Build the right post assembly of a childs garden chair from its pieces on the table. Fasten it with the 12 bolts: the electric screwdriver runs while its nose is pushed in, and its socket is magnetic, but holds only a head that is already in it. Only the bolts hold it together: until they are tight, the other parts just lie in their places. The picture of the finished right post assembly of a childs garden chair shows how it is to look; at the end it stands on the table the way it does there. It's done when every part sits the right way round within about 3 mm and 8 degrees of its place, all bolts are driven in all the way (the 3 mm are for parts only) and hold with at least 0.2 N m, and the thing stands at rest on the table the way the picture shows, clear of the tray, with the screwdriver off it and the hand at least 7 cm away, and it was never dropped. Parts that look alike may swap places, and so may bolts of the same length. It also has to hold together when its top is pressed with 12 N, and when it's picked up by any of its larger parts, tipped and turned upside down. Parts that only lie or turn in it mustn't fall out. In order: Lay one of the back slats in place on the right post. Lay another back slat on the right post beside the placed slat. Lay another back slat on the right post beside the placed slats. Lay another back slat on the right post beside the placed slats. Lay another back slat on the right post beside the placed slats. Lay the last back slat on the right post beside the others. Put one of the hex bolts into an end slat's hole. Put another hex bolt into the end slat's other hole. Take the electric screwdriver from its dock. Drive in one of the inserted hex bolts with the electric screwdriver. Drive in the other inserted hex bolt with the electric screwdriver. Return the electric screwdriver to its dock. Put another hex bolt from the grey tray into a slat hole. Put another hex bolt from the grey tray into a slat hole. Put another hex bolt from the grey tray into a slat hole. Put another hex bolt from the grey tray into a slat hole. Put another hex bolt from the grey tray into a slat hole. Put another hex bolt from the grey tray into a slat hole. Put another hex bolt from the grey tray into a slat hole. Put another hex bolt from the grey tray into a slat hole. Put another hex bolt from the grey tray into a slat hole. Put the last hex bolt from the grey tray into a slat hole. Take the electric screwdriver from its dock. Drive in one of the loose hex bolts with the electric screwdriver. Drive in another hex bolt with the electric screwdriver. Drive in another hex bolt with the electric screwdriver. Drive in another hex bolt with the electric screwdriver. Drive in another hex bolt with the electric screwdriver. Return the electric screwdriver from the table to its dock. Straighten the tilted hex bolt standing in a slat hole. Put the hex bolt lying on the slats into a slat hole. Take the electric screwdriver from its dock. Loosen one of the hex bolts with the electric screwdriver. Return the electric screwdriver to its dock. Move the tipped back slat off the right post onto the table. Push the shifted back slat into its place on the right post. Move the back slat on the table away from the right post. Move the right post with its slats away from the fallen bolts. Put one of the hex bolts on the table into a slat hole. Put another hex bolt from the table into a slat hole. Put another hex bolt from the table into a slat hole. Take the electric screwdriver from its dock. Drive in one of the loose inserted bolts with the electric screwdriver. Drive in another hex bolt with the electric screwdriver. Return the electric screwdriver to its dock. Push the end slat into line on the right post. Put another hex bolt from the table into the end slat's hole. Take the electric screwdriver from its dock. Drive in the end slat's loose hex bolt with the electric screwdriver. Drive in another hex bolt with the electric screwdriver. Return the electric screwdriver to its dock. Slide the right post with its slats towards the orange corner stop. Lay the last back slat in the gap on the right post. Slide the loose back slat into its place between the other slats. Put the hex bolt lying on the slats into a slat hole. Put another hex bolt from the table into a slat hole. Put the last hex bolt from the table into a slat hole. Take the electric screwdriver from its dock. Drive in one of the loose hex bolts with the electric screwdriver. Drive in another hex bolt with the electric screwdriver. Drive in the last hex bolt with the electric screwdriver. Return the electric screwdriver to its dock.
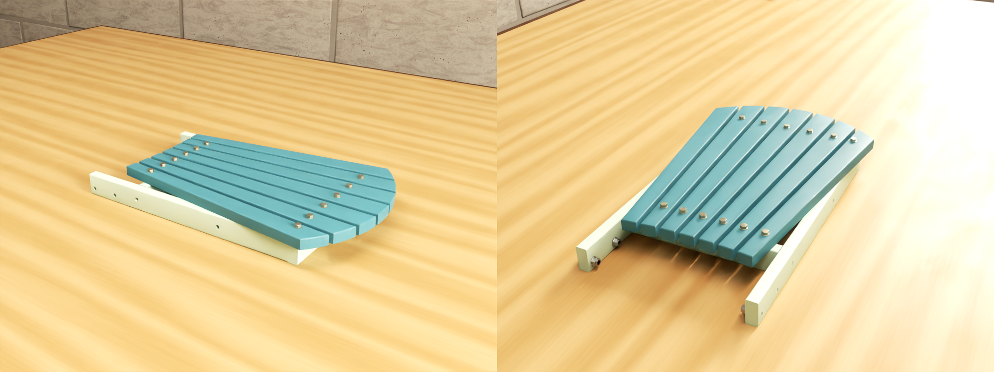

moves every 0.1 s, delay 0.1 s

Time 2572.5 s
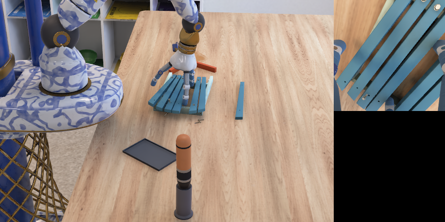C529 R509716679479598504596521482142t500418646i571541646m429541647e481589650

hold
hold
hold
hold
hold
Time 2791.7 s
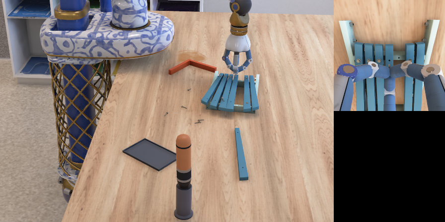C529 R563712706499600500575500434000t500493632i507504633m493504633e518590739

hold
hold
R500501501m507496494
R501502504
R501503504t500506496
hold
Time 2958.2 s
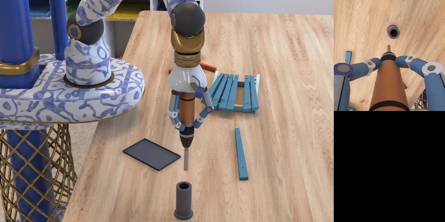C529 R511666534501600495403502525029t500476646i521508645m484514645e485586611

R494499485t499521490
R497499492t499521490
R499499498t499521490
Rt499521490
Rt499521490
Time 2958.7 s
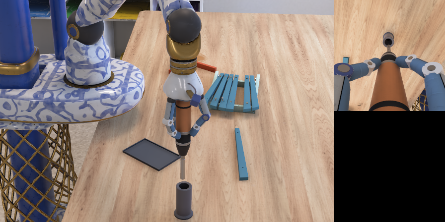C529 R510667528501600495403502525029t500476646i521508645m484514645e485588607

Rt499521490m523482483
Rt499521490
Rt499521490
Rt499521490
Rt499521490
Rt499521490
Rt499521490
Rt499521490
Rt499521490
Rt499521490i473488484
Rt499521490
Rt499521490
Rt499521490
Rt499521490
Rt499521490m523481483
Rt499521490
R500501498t499521490
R500508493t499521490
R500516492t499521490i474487484
R500522495t499521490
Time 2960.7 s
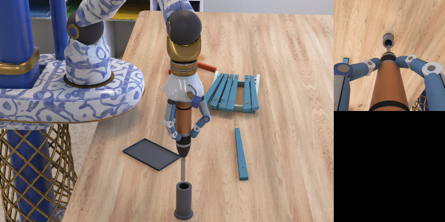C529 R510669527501600495403502525029t500476646i521508645m484514645e486590605

R500525499t499521490
R500524500t499521490
R500522500t499521490
R500518500t499521490
R500514500t499521490
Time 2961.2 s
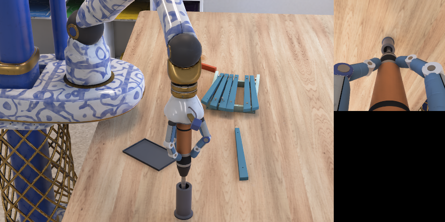C529 R510681526501600495403502525029t500476646i521508645m484514645e488594603

R500511501t499521490
R500507501t499521490
Rt499521490
R500499500t499521490
Rt499521490
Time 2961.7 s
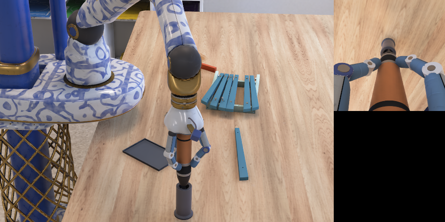C529 R510687526501600494403502525029t500476646i521508645m484514645e489596602

Rt499521490
Rt499521490
Rt499521490
R500499500t499521490
R500501500t499521490
R500503500t499521490
R500504501t499521490
R500503501t499521490
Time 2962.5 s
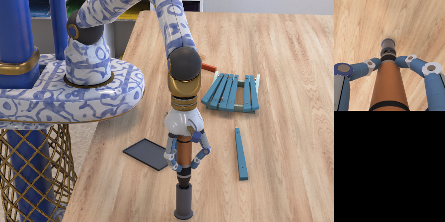C529 R511688526501600495403502525029t500476646i521508645m484514645e490596602

R500503501t499521490
R499503500t499521490
R499502500t499521490
R500501500t499521490
Rt499521490
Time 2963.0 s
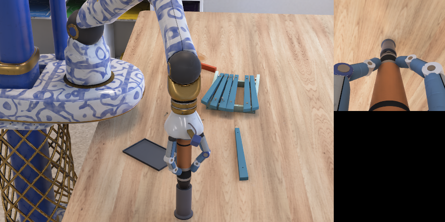C529 R511691526501600494403502525029t500476646i521507645m484514645e490597602

R500500500t499521490
R499500500t499521490
R499500500t499521490
R500498500t499521490
R500498500t499521490
Rt499521490
Rt499521490
Rt499521490
Rt499521490
Rt499521490
Rt499521490
R499500500t499516493i480490489m518486488
Rt500506498i493496497m507495497
Rt500499500i501500500m499500500
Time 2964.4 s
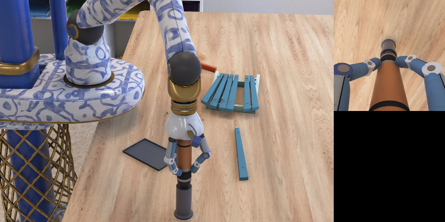C529 R511691526501600495403503525030t500475646i522508646m483514645e490597601

Rt500499500i501501500m499501500
Rt500499500i501501500m499501500
Rt500498500i501501500m499501500
Rt500495500i505504500m494502500
Rt500493500i505506501m492502501
Rt500496500i504506500m492501501
Ri502504500
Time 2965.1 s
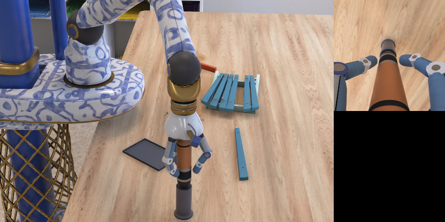C529 R510691526501600494403502525046t500467646i527514646m475517646e490597601

Rt500498500i503503500m496501501
Rt500492500i507505500m492504500
Rt500487500i511507500m488506500
Ri510506500
hold
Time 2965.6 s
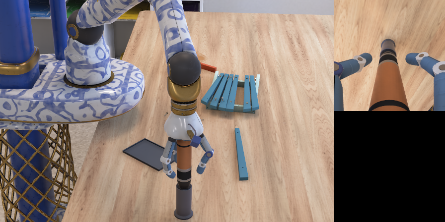C529 R510691526501600494403502525067t500458646i536520646m465521646e490597601

hold
R500498500
R500491500
R500482501
R500473501
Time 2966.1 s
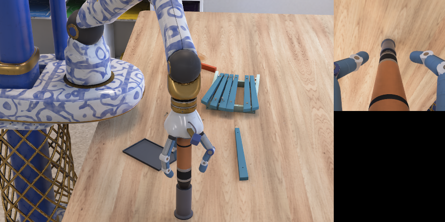C529 R510687526501600494403502525075t500454646i540522646m461523646e489596602

R500468500
R500465499
R500464500
R500465500
R500469500
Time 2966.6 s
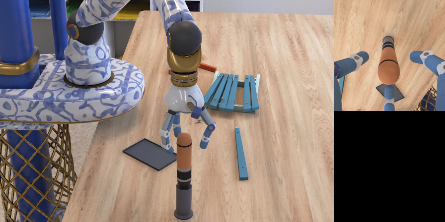C529 R510670526501600494403503525075t500454646i540522646m461523646e486590605

R500473500
R500477500
R500480500
R500485500
R500491500
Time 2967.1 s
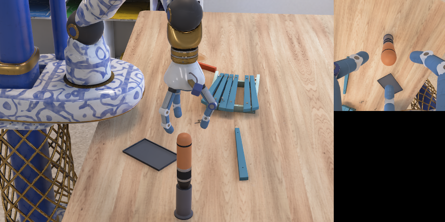C529 R510659526501600494403503525075t500454646i540522646m461523646e484588606

hold
hold
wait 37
Rt500499500i501501500m498501500
R502501506501493500500t500493500i506504500m494504500
R505503515501482501500t500499500i501501500m499501500
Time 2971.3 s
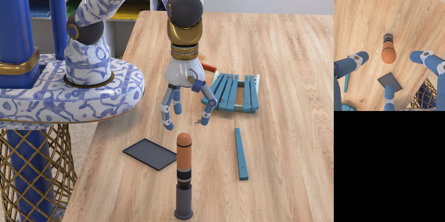C529 R511658527501600495402502521079t500452646i541524646m459524646e484588606

R508504524501473501500t500495500i504503500m495502500
R510505530502468501500t500499500i501501500m499500500
R510506531502466501500t500493500i506503500m494503500
R510506531502465501500t500489500i510505500m490506500
R511506531502465501500t500485500i514508500m486508500
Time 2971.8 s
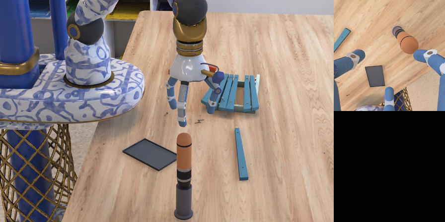C529 R515661541501600498406501466095t500444647i548527646m452527646e480581615

R510506531502465501500t500485500i515509500m485509500
R510506531502465500500t500484500i515509500m485509500
R510506531502466500500
R510506530502466500500t500495500
R510507530502465500500t500497500
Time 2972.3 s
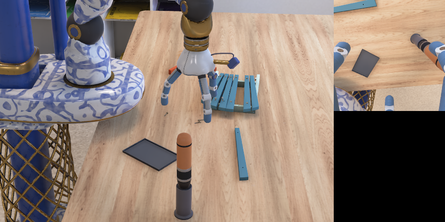C529 R519664558501600501445501417139t500423647i568539647m433539646e476575622

R511507531502465499500t500499500
R510506532502465499500
R510506532502466499500
R511506531502466499500
R511506531502465499500
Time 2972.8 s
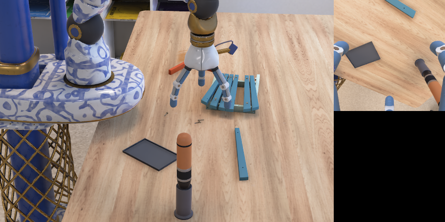C529 R523667573501600504499504400140t500422647i568539647m432539646e473572626

R510506531502465498500
R510506531502465498500
R511505531501466498500
R511506532501466498500
R510506532502465497500
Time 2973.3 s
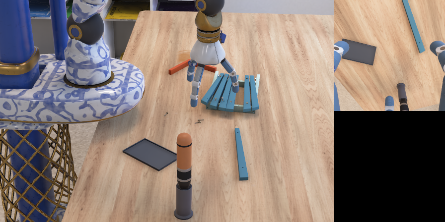C529 R528671591500600506563505423140t500422647i568539647m432539646e470570630

R510506531502465497500
R510507530502465497500
R510507531501465497500
R510506531501466497500
R511506531501466496500
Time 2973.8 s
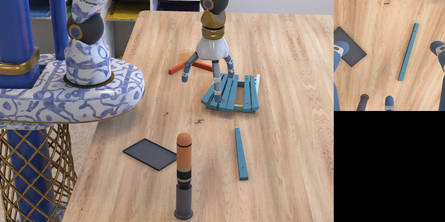C529 R533674606500600509595502470140t500422647i568539647m432539647e469570632

R511507531502466496500
R510507531502465496500
R510507531501465496500
R509508531501466495500
R509509530501466495500
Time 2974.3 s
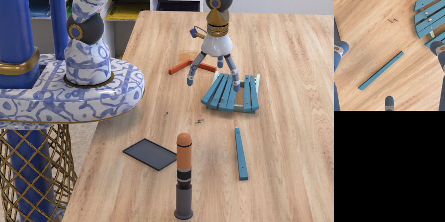C529 R537678623501599511595496532140t500422647i568539647m432539646e471570633

R508509530501466495500
R508510530501465495500
R506511530501465495500
R506512530501466495500
R506513530502466494500
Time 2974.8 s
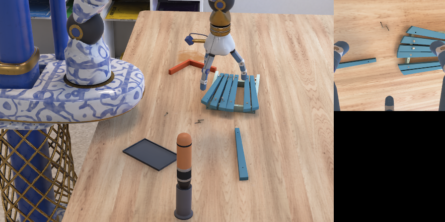C529 R540684641501599514551487585140t500422647i568539647m432539646e475572634

R506513530502466494500
R506513529501466494500
R506514529501466493500
R507515529501466493500
R506514529501466493500
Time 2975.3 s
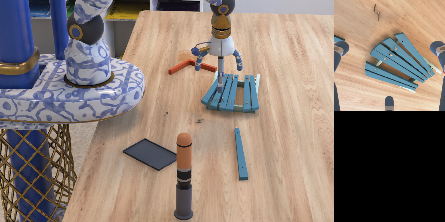C529 R542690655502598518497482598140t500422647i568539647m432539646e480575633

R506514530501466493500
R506514529501467493500
R506513526501470493500
R505511523501473493500
R504509520501477494500
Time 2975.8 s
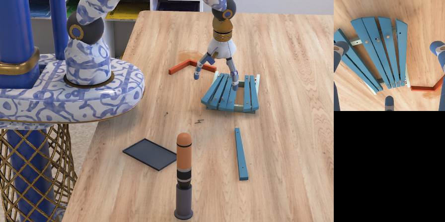C529 R545698671502598521437485576140t500422647i568539647m432539646e490582631

R503507517500482495500
R502505511500489497500
hold
hold
R500499499500500500500
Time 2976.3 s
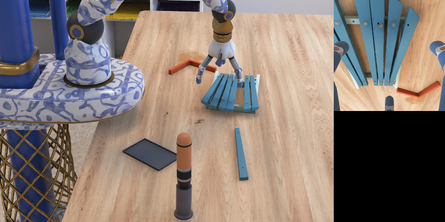C529 R546700676503598522424488563140t500422647i568539647m432539646e493584632

hold
hold
R500500500
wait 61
R500505500
R500512499
R501517499
R500518499
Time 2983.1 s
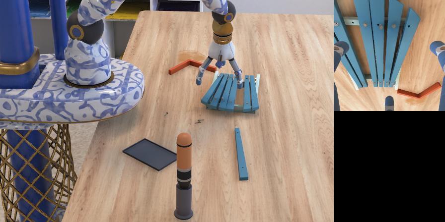C529 R546704676503598522423488563140t500422647i568539647m432539646e495586631

R500516500500501500500
R500515500
R500510500
R499504500
R499500500
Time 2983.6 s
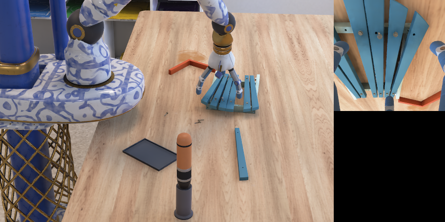C529 R546711676503598522424488564140t500422647i568539647m432539646e499589632

hold
hold
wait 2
R500501500
R500504500
R500506500
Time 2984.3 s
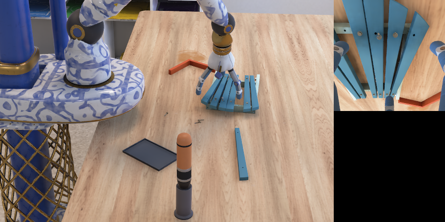C529 R546711676503598522424488564140t500422647i568539647m432539646e499589632

R500506500
R500505500
R500505499
R500504499
R500504500
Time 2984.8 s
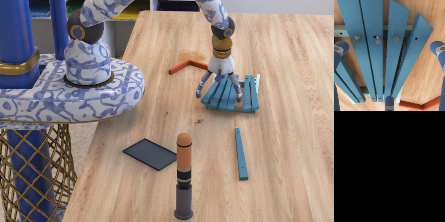C529 R546715675503598522424488564140t500422647i568539647m432539646e501591632

R500503500
R500502500
R500501500
R500501500
hold
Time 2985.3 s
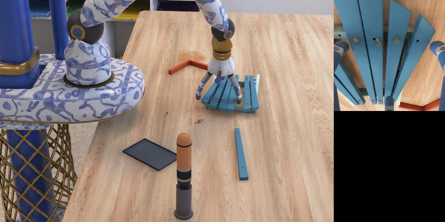C529 R546716675503598522424488564140t500422647i568539647m432539646e501592632

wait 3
Rt500501500i499500500
R500500499t500505500i495498500m504497500
R499500497t500505500
R499500497t500504500i496497500m504497500
R499500498t500502500i497498500m504498500
Rt500502500
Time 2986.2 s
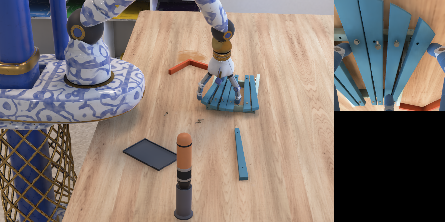C529 R546716675503598522424488564129t500428647i562536647m437536647e501592632

Rt500501500i500499500m501500500
R500500500t500503501i494496501m506497501
Rt500508502i487493502m512493502
Rt500513502i482490502m518490502
Rt500500499i504502499m495503499
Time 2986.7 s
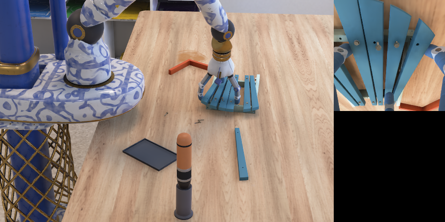C529 R545716674503598522424488564115t500430648i556534648m447531648e501592632

hold
Ri507502498
Ri504501499
Ri501500500
Rt500501500
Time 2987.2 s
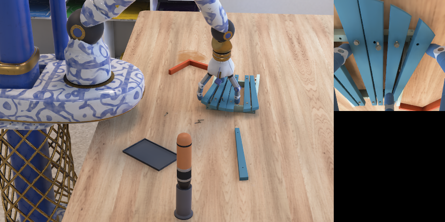C529 R546716674503598522424488564125t500429646i562536646m440535647e501592632

Ri499499500
hold
hold
Ri497499500m502499500
R500500499t500504501i495497501m504498501
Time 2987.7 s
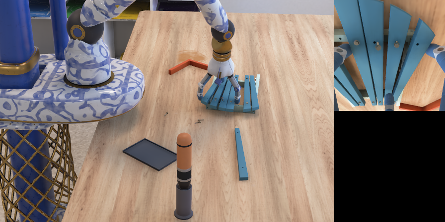C529 R546716674503598522424488564124t500429646i561535646m439535647e501592632

R501500499t500509502i489494502m510494502
R501500499t500515502i483490502m517490502
Rt500514501i482489501m516491501
Rt500500499i502499499m493504498
Ri503498500
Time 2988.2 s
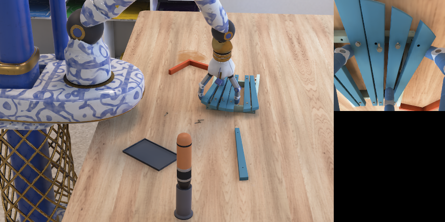C529 R546716674503598522424488564108t500433647i556535647m455526649e501592631

Ri503498500
hold
Ri500497500
Rt500502501
hold
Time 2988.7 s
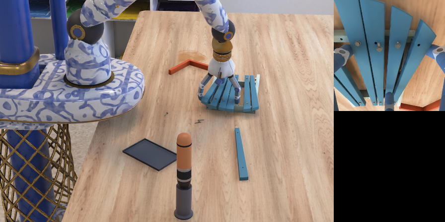C529 R546716674503598522424488564120t500431646i560535646m442533646e501592631

Rt500503501
Ri499497500
hold
Rt500503500
hold
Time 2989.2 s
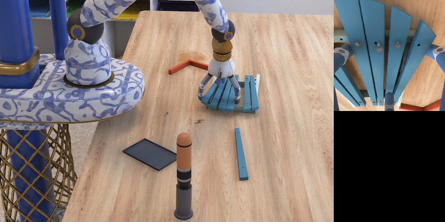C529 R546716674503598522424488564120t500431647i559534646m442534646e501592631

Ri498497501
Rm501499500
Rt500504501i495496501m504497501
R501500499t500509501i489493501m511494501
R502500498t500514501i482489501m517490501
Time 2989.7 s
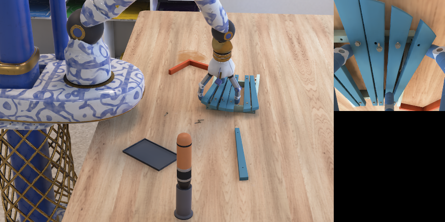C529 R546716674503598522424488564119t500432646i559535646m443533647e501592631

Rt500515501i481487501m516491500
Rt500501500i499496500m491505499
hold
Ri499494501
R500499500t500501500i498493501
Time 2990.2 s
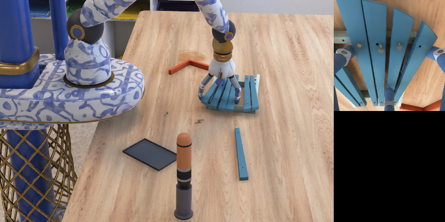C529 R546716674503598522424488564114t500434647i558537646m449530647e502592631

Ri497492501
Ri497492501
Rt500502500i496492501
Ri496492501
Rt500503500i495491501
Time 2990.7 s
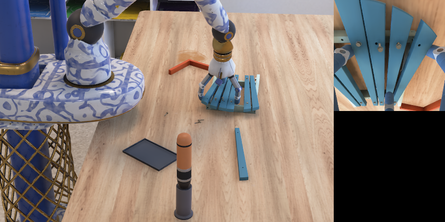C529 R546716674503598522424488564118t500433646i559535646m443533647e502592631

Rt500504500
Ri494491501
Rt500505501
Ri493491501
hold
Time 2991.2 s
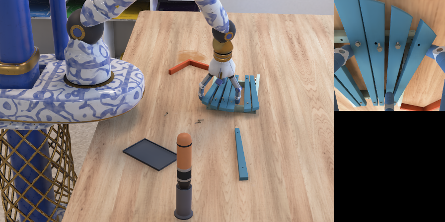C529 R546716674503597522424488564118t500432646i559534646m443533647e502592631

Rt500506501i493490501
Ri492490501
Rt500507501
hold
Ri491489502
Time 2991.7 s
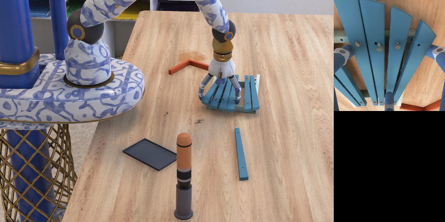C529 R546716674503598522424488564118t500433646i559534646m443533647e502592631

Rt500507501
Rt500508501
Ri490488501
hold
Rt500509500
Ri489488501
hold
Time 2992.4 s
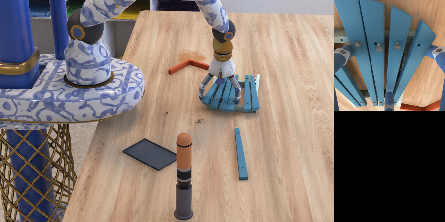C529 R546716674503598522424488564117t500433646i558534646m443533647e502592631

Rt500509501i489487501
hold
Rt500510501i488486501
hold
hold
